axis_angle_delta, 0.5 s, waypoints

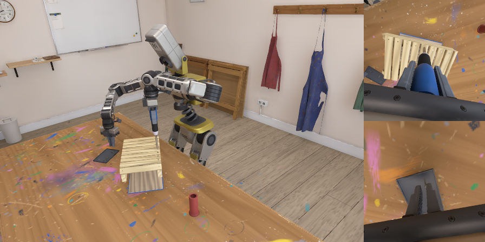R 455 -190 59, 0 0 -100, -46 89 0, 10. L 381 230 340, 1 0 -100, 53 85 1, 36. Base. Camera 992 1244 868, -55 -72 -42, -77 63 -6

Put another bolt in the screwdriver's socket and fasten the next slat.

right position: 0.0 0.0 0.0
left position: 0.0 0.1 -0.5; rotation: -0.36 0.92 0.15 0.5; gripper: 2.6
base: 0.0 0.0 0.0
